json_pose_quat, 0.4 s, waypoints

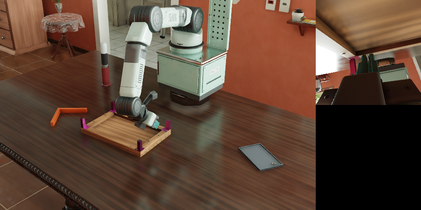R 371 98 47, -72 -10 -69, 9 -99 4, 6. Camera 1365 983 815, -67 -58 -46, -65 76 0
{"arm": {"position": [0.371, 0.098, 0.047], "rotation": [0.038, 0.918, 0.033, -0.393], "gripper": 0.006}}

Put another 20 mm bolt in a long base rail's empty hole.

{"arm": {"position": [0.364, 0.099, 0.047], "rotation": [0.037, 0.917, 0.034, -0.396], "gripper": 0.004}}
